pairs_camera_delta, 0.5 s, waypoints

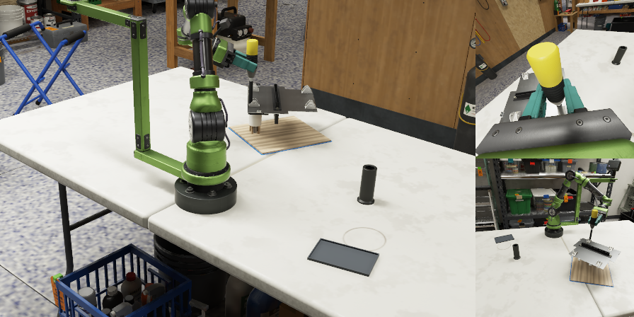R 44 -291 2005, 91 39 18, -1 42 -91, 35. Camera 1618, 3 -90 -43

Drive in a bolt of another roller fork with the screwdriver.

position x=+13 y=-57 z=+38 rotation rx=+0.1 ry=-0.1 rz=+0.1 grip=-10
